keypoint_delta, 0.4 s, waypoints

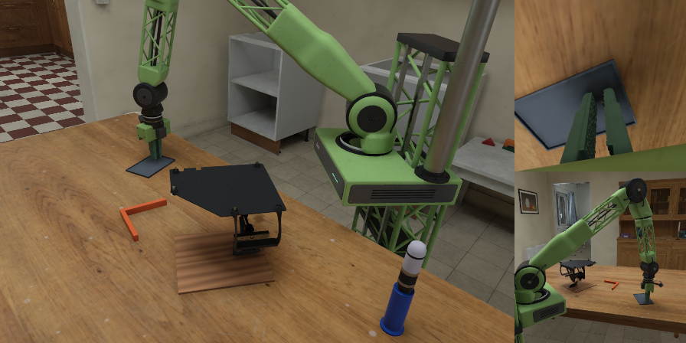R -327 637 1215, 0 100 0, 55 0 83, 12. Base. Camera 643, 3 48 88, 100 -5 0

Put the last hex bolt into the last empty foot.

R501499504500500498498500500 B500500500
